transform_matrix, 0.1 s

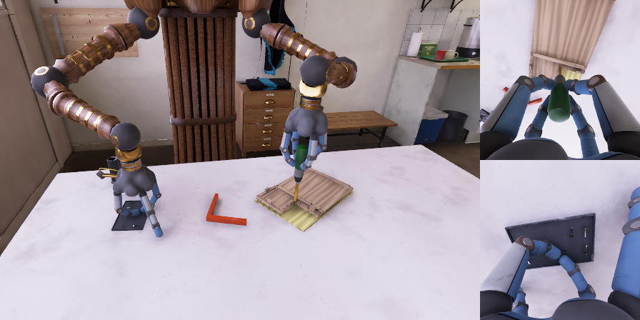R 655 -278 3, 0 0 -100, -47 88 0, 3, tips 0 -11 162, 146 0 157, 0 12 162, -143 0 160. L 714 246 186, 0 -3 -100, -3 100 -3, 29, tips 0 25 178, 26 0 178, 1 -24 178, -23 0 178. Base. Camera 1467 -108 629, -86 18 -48, 19 98 1
right matrix: -0.883 -0.468 -0.003 0.655 -0.468 0.883 0.003 -0.278 0.001 0.004 -1.000 0.003; gripper: 0.003; thumb: 0.000 -0.011 0.162; index: 0.146 0.000 0.157; middle: 0.000 0.012 0.162; ring: -0.143 0.000 0.160
left matrix: -1.000 -0.028 0.002 0.714 -0.028 0.999 -0.030 0.246 -0.001 -0.030 -1.000 0.186; gripper: 0.029; thumb: 0.000 0.025 0.178; index: 0.026 0.000 0.178; middle: 0.001 -0.024 0.178; ring: -0.023 0.000 0.178
base: 0.000 0.000 0.000

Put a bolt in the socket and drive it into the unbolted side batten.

right matrix: -0.883 -0.469 -0.004 0.655 -0.469 0.883 0.003 -0.278 0.002 0.005 -1.000 0.002; gripper: 0.000; thumb: 0.000 -0.007 0.163; middle: 0.000 0.008 0.162; ring: -0.146 0.000 0.157
left matrix: -1.000 -0.026 0.001 0.714 -0.027 0.999 -0.030 0.246 0.000 -0.030 -1.000 0.181; gripper: 0.014; thumb: 0.004 -0.003 0.160; index: -0.016 0.001 0.149; middle: 0.002 0.014 0.151; ring: 0.005 0.001 0.160
